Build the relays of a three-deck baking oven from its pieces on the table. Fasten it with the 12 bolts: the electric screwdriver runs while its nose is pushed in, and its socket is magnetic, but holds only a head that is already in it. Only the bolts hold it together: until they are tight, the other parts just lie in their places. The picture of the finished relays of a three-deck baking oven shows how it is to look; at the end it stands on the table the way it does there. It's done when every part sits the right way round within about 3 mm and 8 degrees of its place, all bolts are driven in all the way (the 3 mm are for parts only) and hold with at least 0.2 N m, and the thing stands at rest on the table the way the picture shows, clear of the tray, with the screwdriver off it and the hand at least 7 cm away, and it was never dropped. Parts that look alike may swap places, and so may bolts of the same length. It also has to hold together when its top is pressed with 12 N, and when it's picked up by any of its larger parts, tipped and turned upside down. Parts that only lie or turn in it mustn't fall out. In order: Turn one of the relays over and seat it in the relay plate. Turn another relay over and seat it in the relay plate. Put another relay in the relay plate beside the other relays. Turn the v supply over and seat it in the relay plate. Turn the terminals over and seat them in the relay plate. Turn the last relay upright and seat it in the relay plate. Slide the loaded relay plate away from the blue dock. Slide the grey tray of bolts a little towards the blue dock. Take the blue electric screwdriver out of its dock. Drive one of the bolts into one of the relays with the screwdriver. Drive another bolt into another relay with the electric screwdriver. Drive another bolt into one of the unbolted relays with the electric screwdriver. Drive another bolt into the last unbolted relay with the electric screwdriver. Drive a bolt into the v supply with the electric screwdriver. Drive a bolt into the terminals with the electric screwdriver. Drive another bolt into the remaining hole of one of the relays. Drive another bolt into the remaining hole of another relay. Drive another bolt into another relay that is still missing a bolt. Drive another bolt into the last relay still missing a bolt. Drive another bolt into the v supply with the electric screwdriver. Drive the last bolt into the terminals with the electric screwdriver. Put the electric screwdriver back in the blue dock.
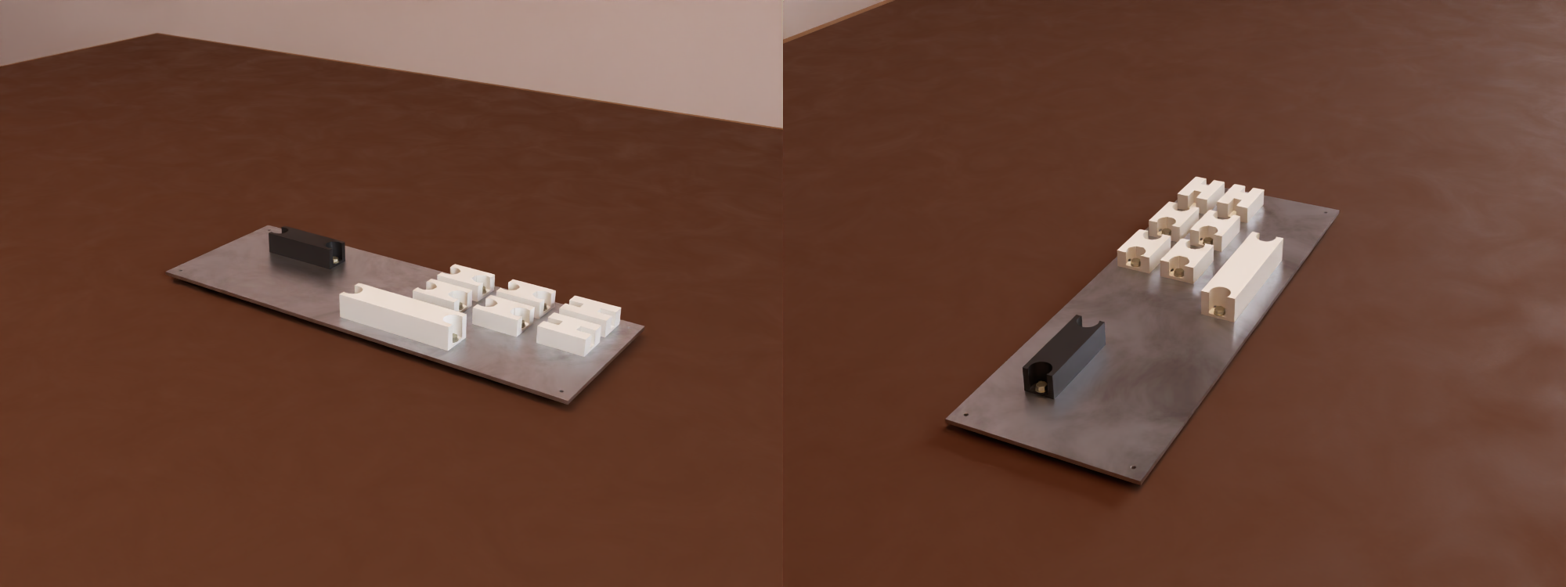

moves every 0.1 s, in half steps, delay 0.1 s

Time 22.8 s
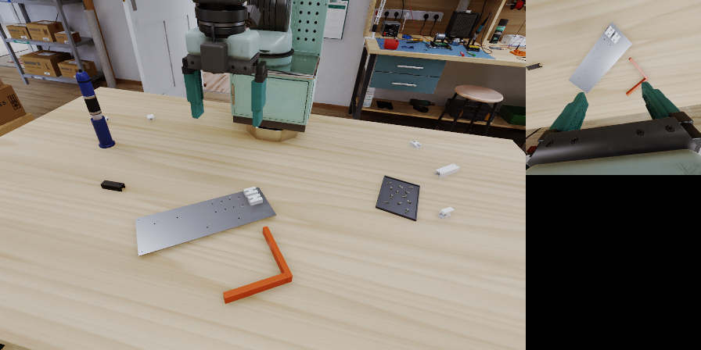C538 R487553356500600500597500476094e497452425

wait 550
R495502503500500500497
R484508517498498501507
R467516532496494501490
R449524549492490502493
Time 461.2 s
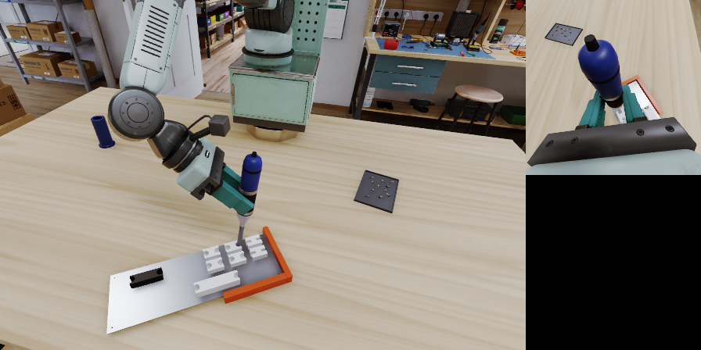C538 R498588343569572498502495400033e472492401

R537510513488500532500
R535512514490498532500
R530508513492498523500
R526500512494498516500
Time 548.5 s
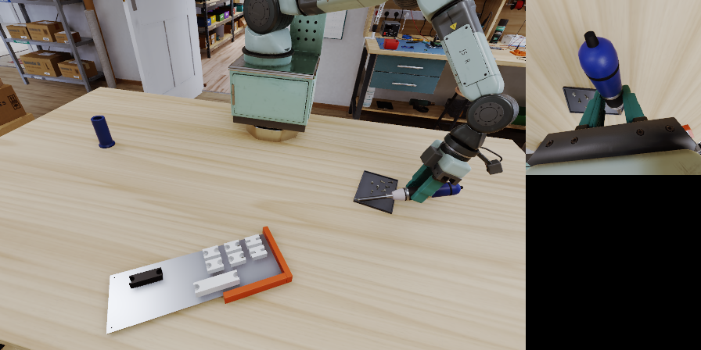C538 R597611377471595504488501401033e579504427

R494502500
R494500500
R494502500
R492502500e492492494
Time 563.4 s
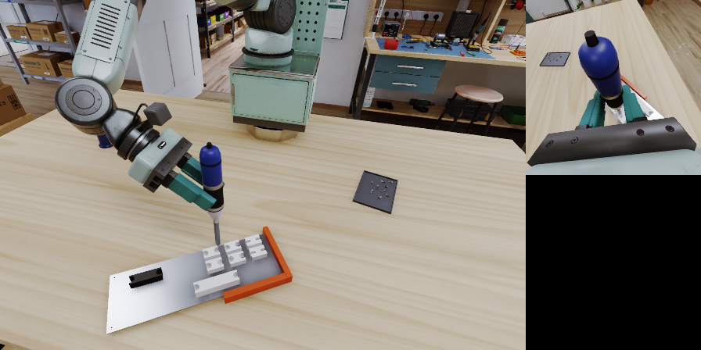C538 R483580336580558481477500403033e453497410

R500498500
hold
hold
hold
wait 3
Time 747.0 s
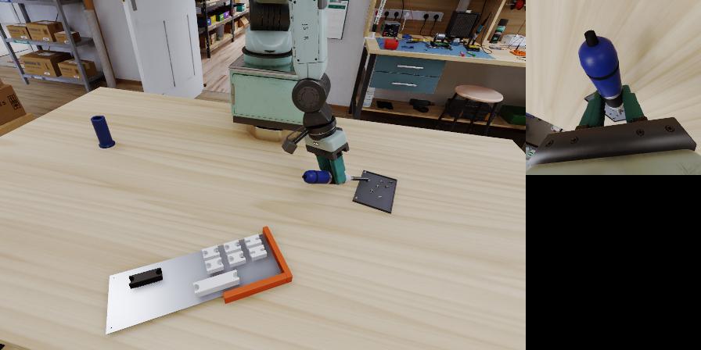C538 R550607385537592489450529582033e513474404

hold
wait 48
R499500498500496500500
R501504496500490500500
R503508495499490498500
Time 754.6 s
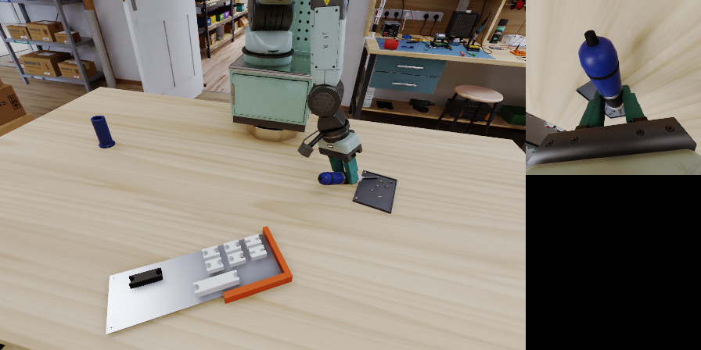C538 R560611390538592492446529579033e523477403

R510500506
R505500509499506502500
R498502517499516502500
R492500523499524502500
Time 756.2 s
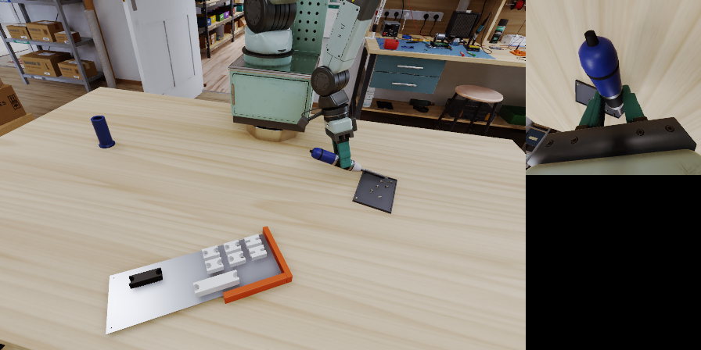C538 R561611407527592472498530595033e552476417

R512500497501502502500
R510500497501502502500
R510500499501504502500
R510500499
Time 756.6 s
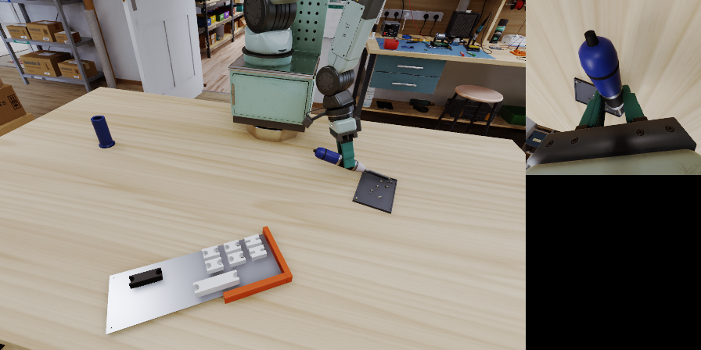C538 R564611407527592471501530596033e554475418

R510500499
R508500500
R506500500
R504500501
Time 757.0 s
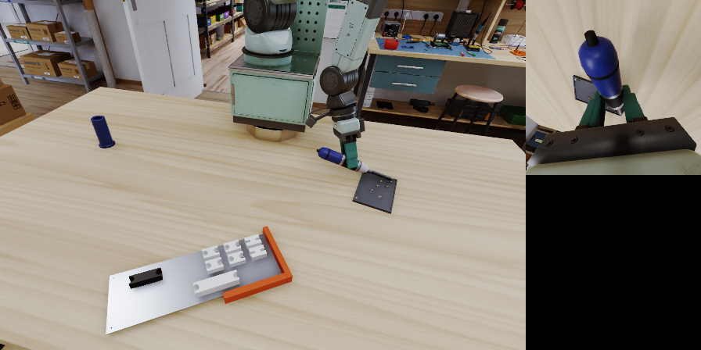C538 R566611406526592471502530595033e555475420

R504500501
R504500501
R504500501
R506500500
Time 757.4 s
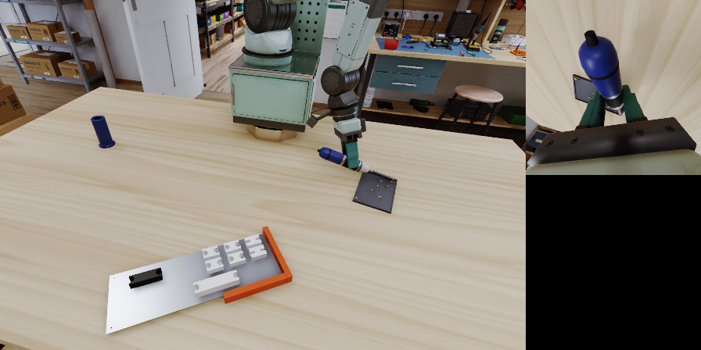C538 R567611406526592471503530595033e556475420

R508500500
R508500500
R510500499
R510500497
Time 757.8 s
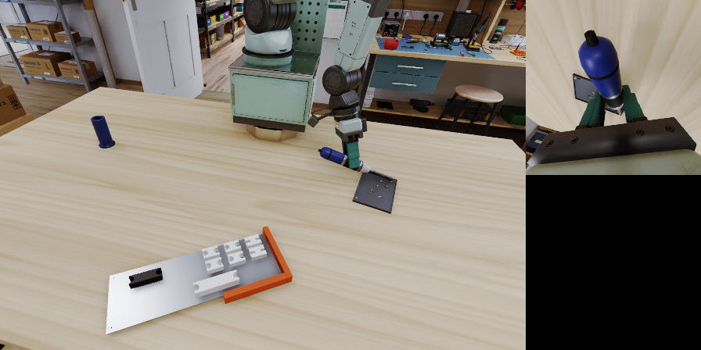C538 R567611406525592471502530595033e556475421

R512500497
hold
hold
hold
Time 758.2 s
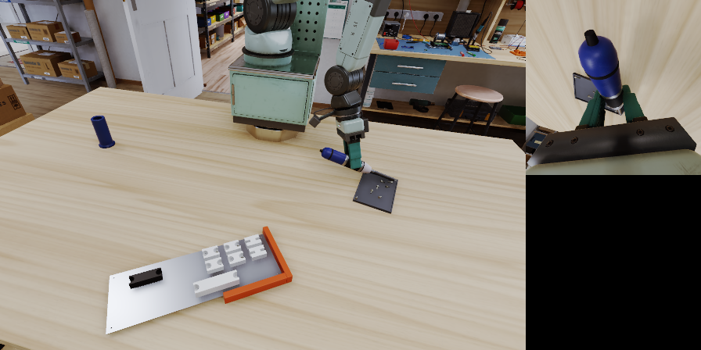C538 R568611406525592471502530595033e556475421

hold
R508500500
hold
hold
hold
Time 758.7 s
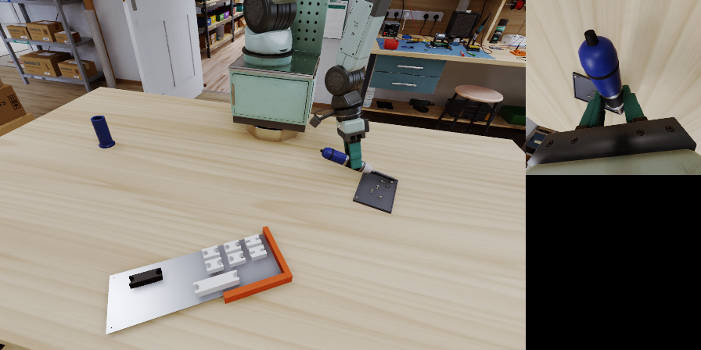C538 R568611406525592471502530595033e557475422

hold
R506502500500498500500
hold
R504500501
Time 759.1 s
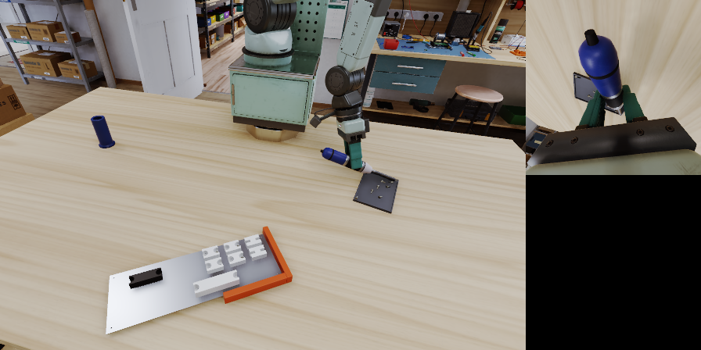C538 R569611406525592471502530595033e557475422

hold
hold
hold
hold
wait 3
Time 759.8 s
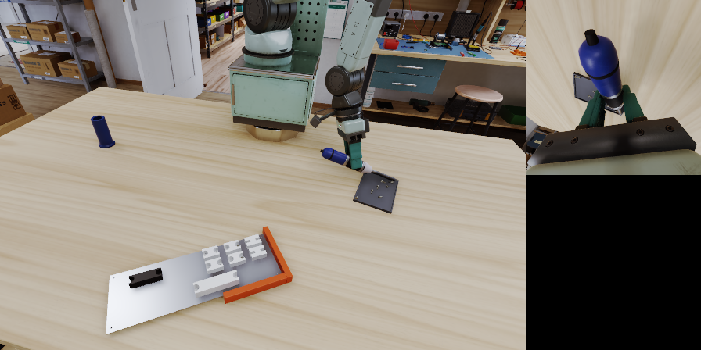C538 R568611406525592471502530595033e557475422

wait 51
R500498500
R492492502
R488480503
R488466503
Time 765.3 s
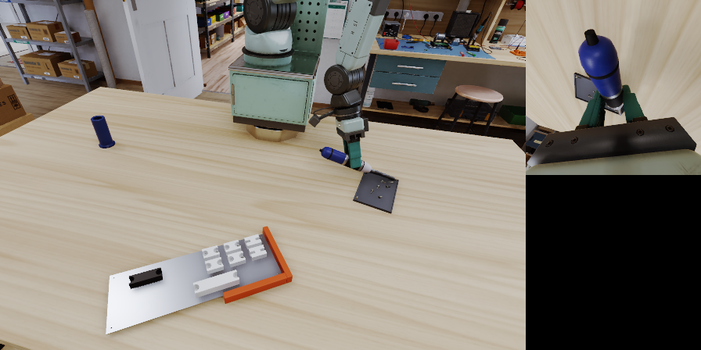C538 R567610406525592471502530595033e556474422

R494464500
hold
hold
R500498500
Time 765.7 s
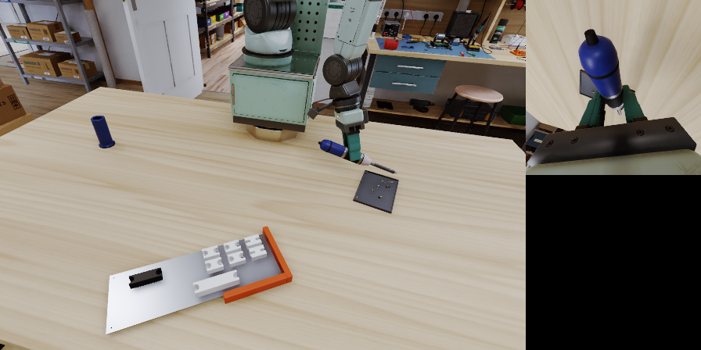C538 R566605406525592471501529596033e552468424

hold
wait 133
R499498496
R499490480506496507500
R495482460512492513500
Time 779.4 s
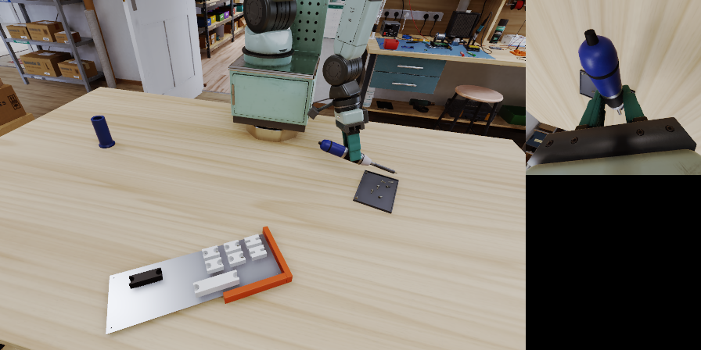C538 R566604406525592471501530596033e552468424

R486474440515488519500
R474468424515486525500
R457464418512488528500
R449464418509492527500
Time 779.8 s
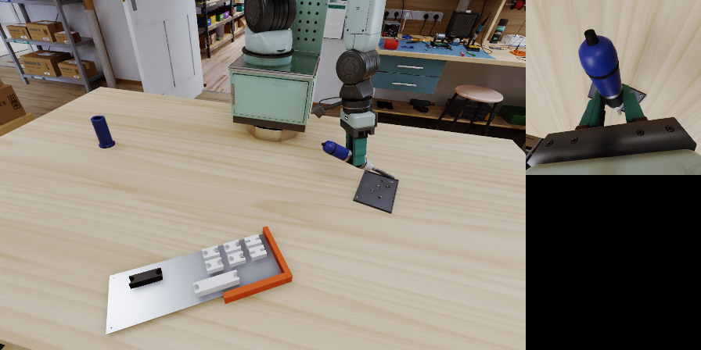C538 R563600394513598483489518598033e542464422

R443468420507494527500
R444472428505494528500
R440474431503496526500
R439474434500498525500
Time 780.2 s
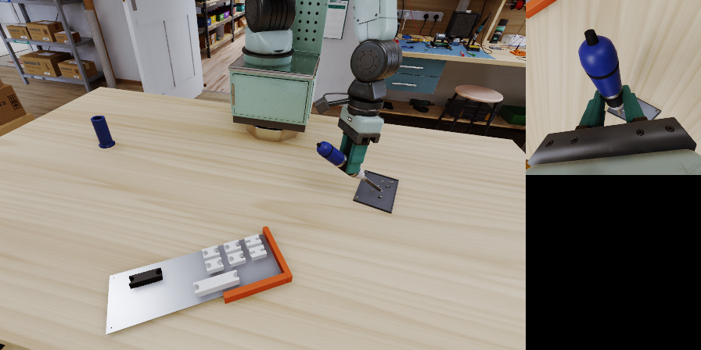C538 R551593377494599490481509598033e536463419

R438474438500498525500
R436476440500500525500
R437480444498500525500
R438480446498502525500
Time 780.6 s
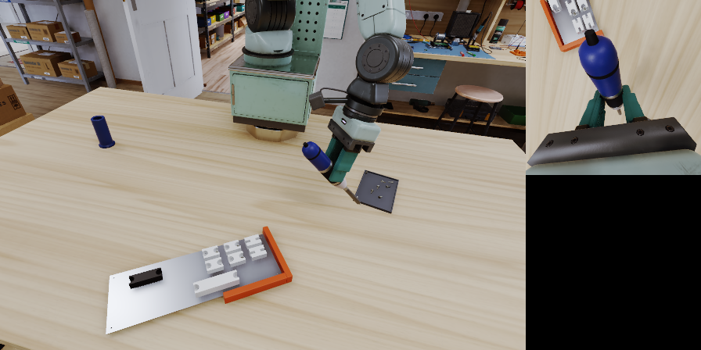C538 R538587363475596491479504598033e535466416

R437480451498502523500
R435480451498502523500
R433482452498504523500
R432484454498506523500
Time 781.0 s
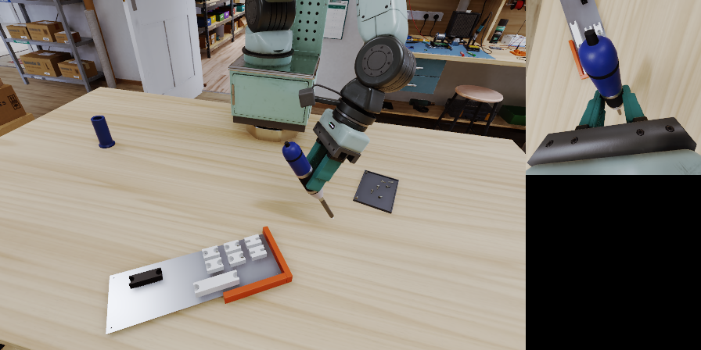C538 R523583352458590490480501598033e536471412

R432486456498506525500
R433488458497506526500
R433488460497506526500
R432488462496508524500
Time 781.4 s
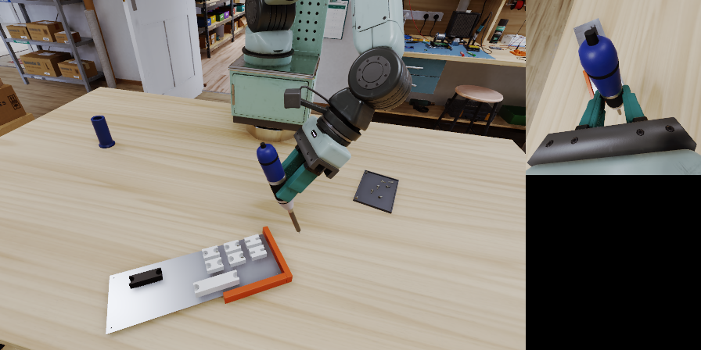C538 R509580342442581492484499599033e537478407

R431490467497510526500
R432492471495510526500
R433492472495510526500
R437496475496510524500
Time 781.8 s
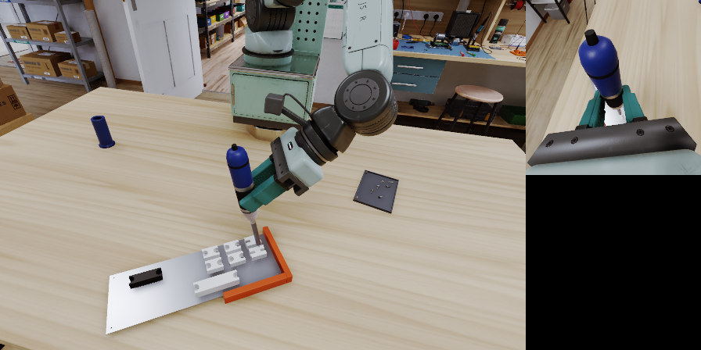C538 R494578334427568494491499600033e537488401

R454510481499508519500
R472520489499506513500
R486514495
R496504499
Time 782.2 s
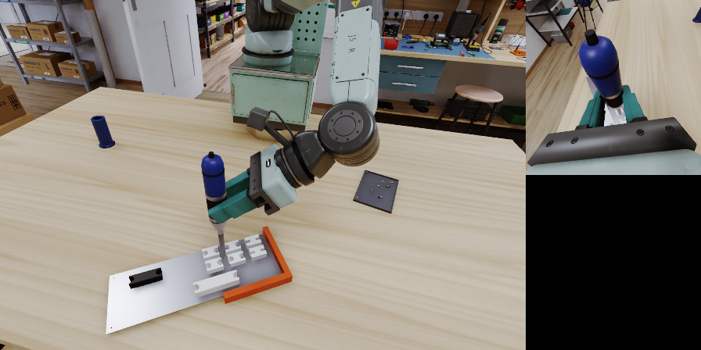C538 R483580330418557498498500600033e536498396

hold
hold
hold
hold
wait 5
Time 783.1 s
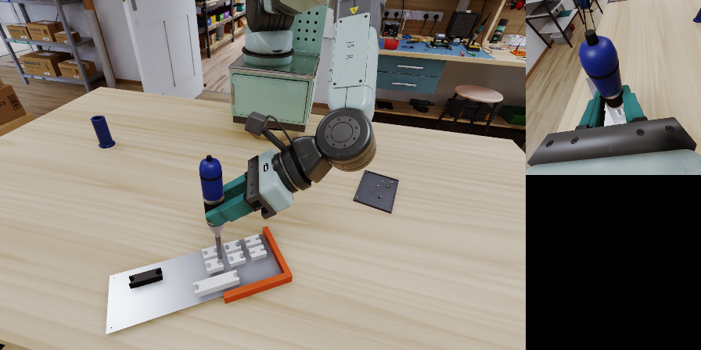C538 R483581330418557498498501600033e536499396

hold
hold
hold
hold
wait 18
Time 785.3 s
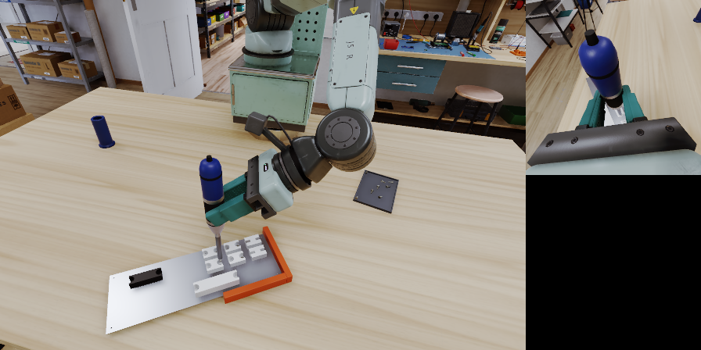C538 R483581330418557498498501600033e536499396

hold
hold
hold
hold
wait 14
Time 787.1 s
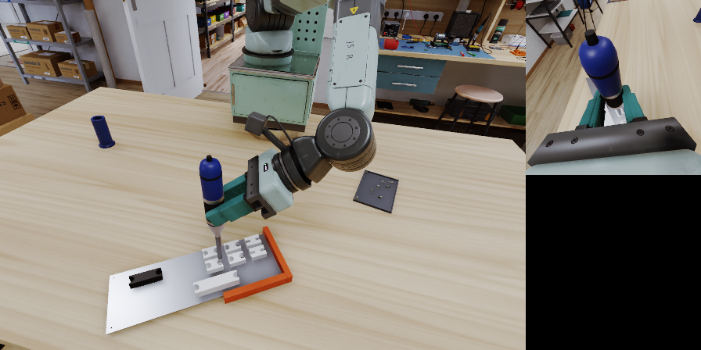C538 R483581330418557498498501600033e536499396

R500500500
R500504500
R498506501
R498508501
R500510500
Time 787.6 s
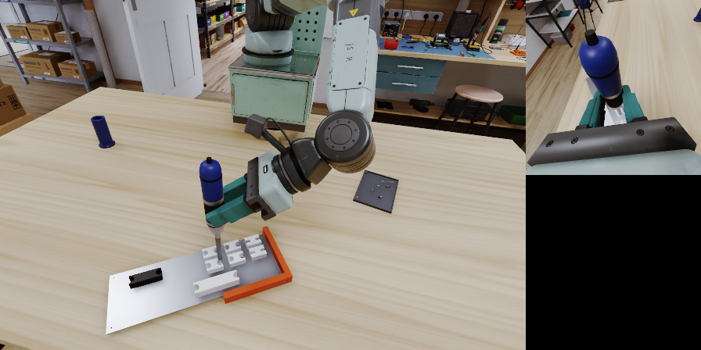C538 R482582330418557498498501600033e536500396

R500510500
R500508500
R501506502
R502504501
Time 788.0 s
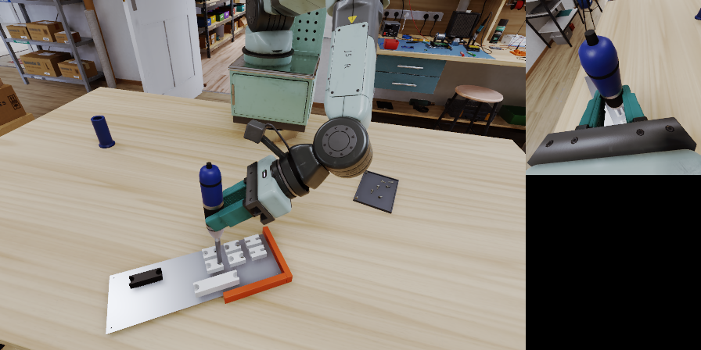C538 R482584330418557498498501600033e536501395

R502504499
R500506500
R500506500
R500504500
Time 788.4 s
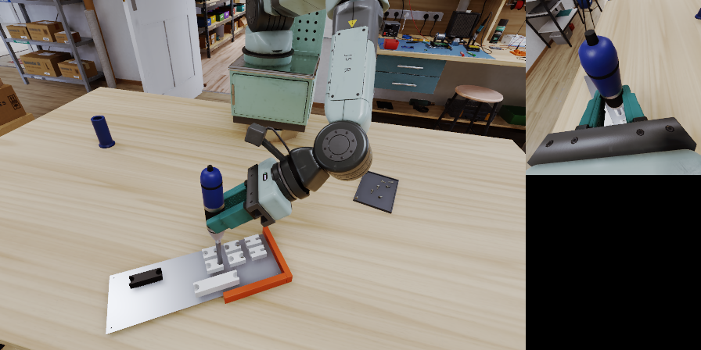C538 R482586330418557498498500600033e536502395

hold
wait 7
R500502500
R500506500
R500508500
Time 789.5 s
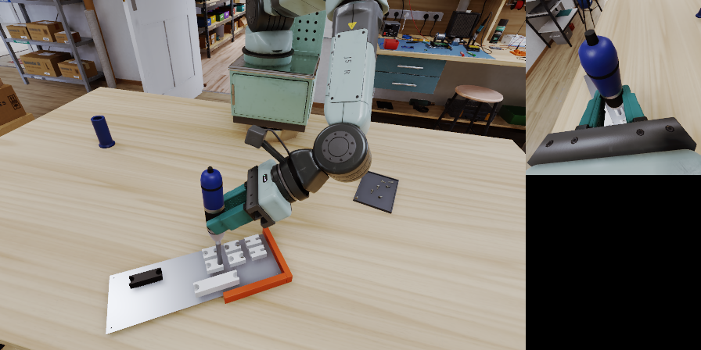C538 R482586330418557498498501600033e537503395

R500508500
hold
R500506500
R500508500
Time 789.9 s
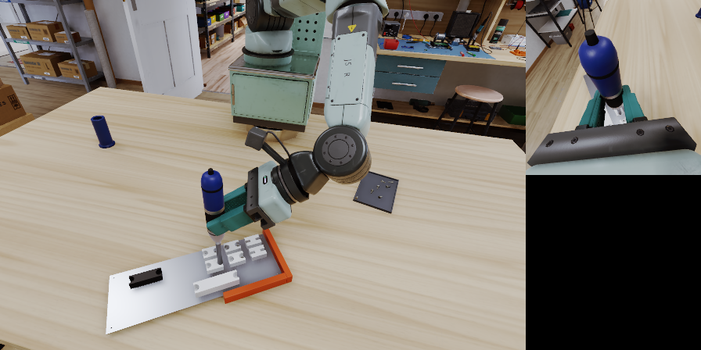C538 R482587330417556498498500600033e537504395

hold
hold
hold
R500506500
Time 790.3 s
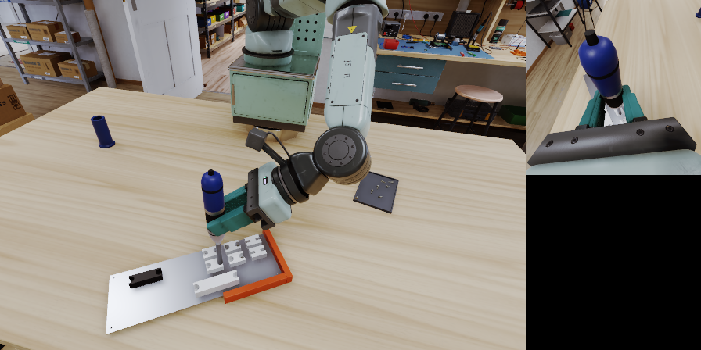C538 R482587330417556498498500600033e537504395

hold
hold
R500506500
hold
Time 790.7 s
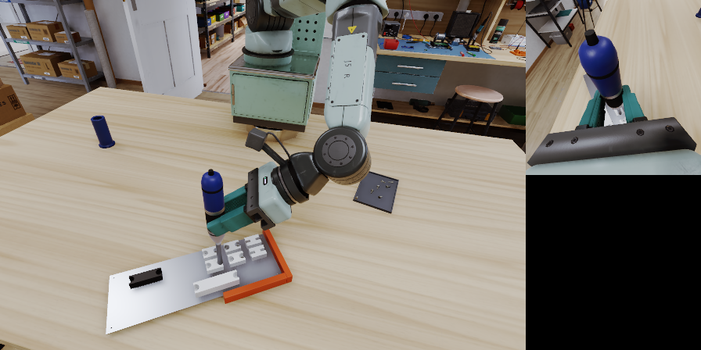C538 R482587330417556498498500600033e537504395

R500506500
hold
R500506500
hold
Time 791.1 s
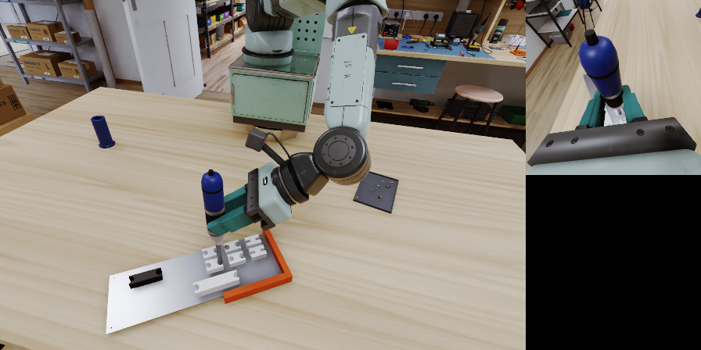C538 R482588330417556498498500600033e537504395

R500506500
hold
R500506500
hold
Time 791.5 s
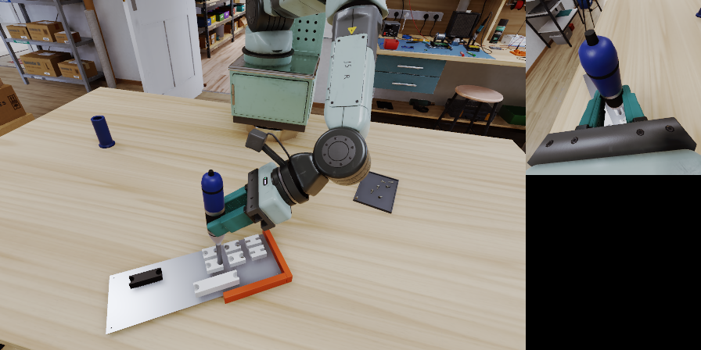C538 R482588330417556498498500600033e537504395

R500506500
hold
R500508500
hold
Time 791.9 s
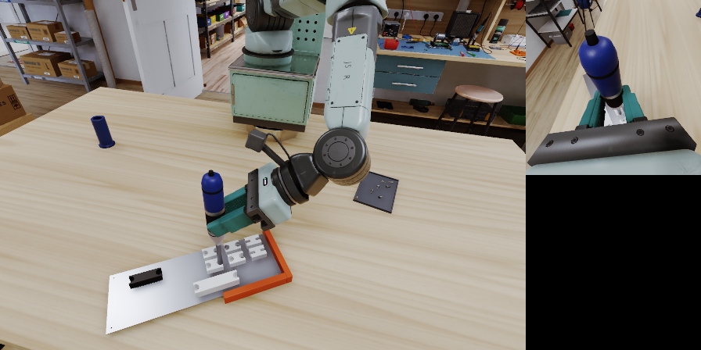C538 R482588330417556498498500600033e537504395

hold
hold
hold
hold
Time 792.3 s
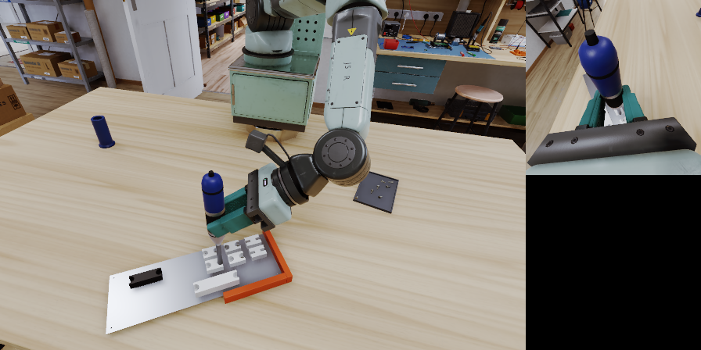C538 R482588330417556498498500600033e537504395

hold
hold
hold
hold
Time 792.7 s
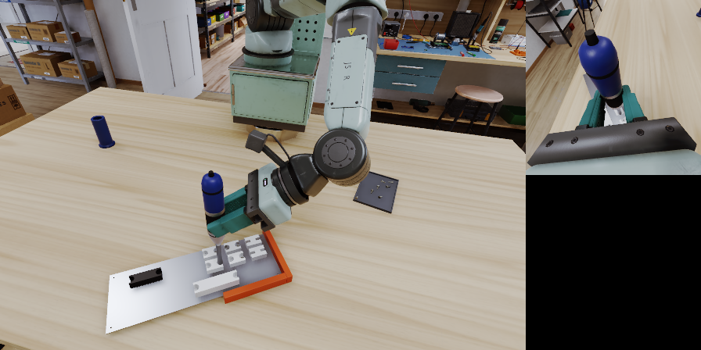C538 R482588330417556498498500600033e537504395

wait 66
R504500501497500503500
R509496504496500507500
R521498509493500519500
R530502513488500526500
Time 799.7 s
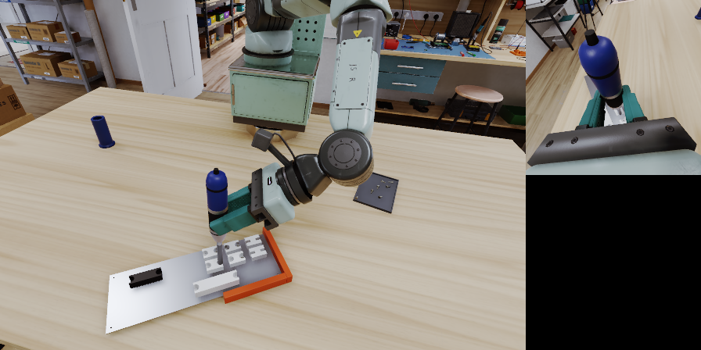C538 R484587331415552497498502600033e539505395

R537504515486500533500e567558519
R537506513486500533500
R539510514486500535500
R537510513487500530500
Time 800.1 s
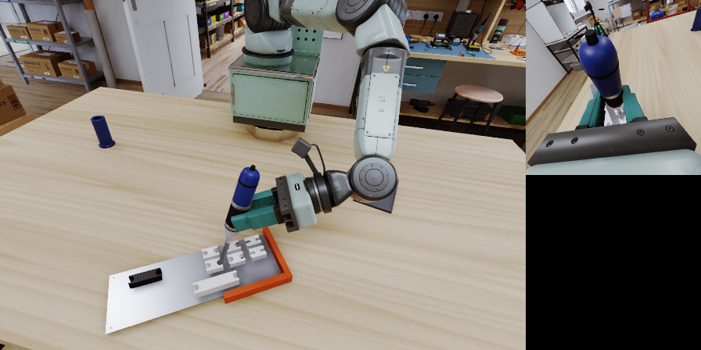C538 R492589334404529493496512599033e552517399

R532504510492500525500
R527496507496500516500
R523478508496500509500
R527466509495500503500
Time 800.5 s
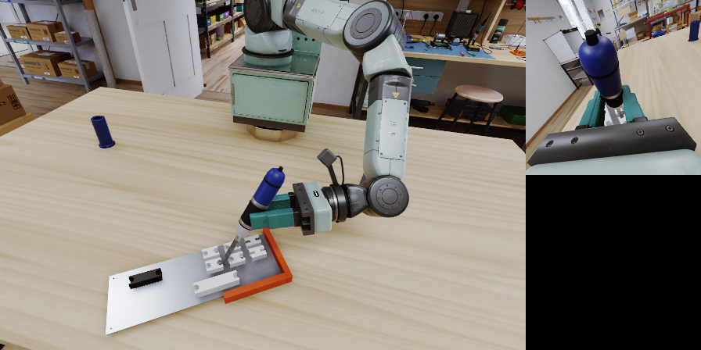C538 R498589336401512491493517598033e558528402

R532470510486500493500
R534488512476498486500
R536498511468498482500
R538504511468498482500
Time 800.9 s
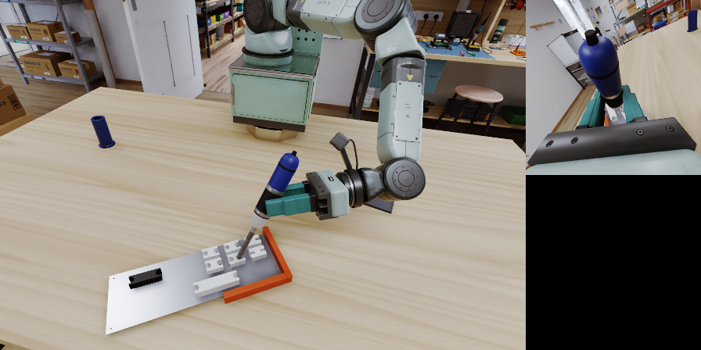C538 R505584339402517488494531595033e563522406

R539506512468500482500
R537508513470500481500
R541510514470500479500
R541512516469502477500
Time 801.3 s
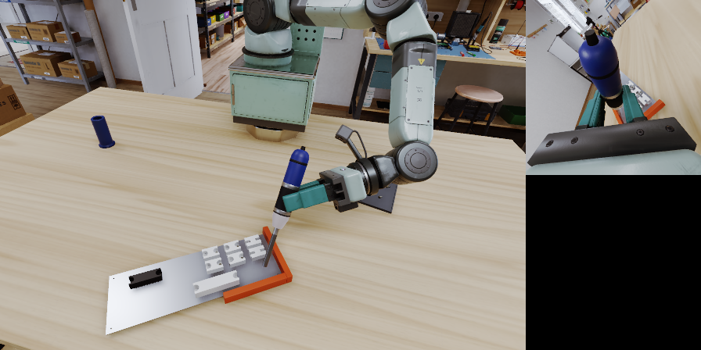C538 R514586341406528482500553585033e568516412

R543516520471502477500
R544516519471504477500
R547518521473504476500
R547518523473506476500
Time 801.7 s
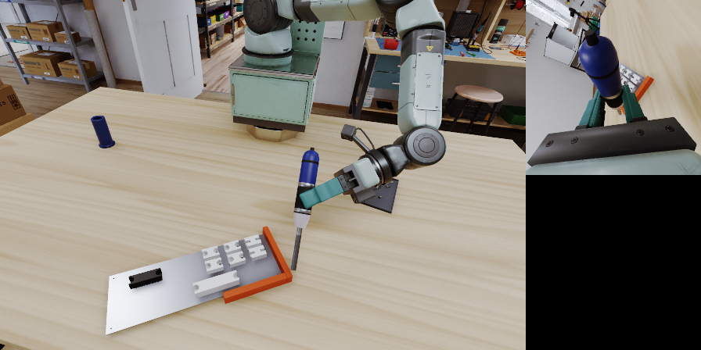C538 R523590345411540476513570570033e573511418

R547520527475508476500
R547520529475508476500
R549520528474508474500
R549520530476510473500
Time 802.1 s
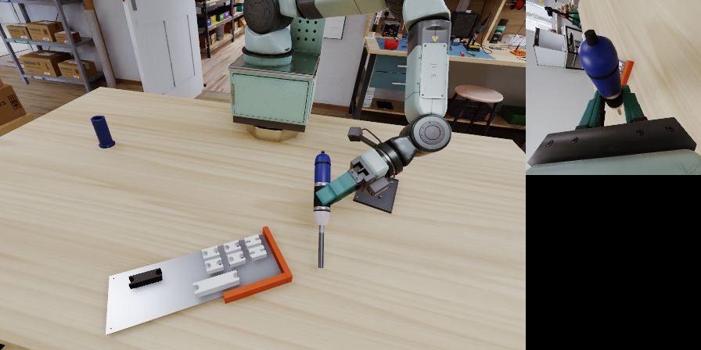C538 R533595351419551472530578554033e578507424

R551520534478510473500
R552520534478510473500
R551520536478512473500
R552520540480514472500
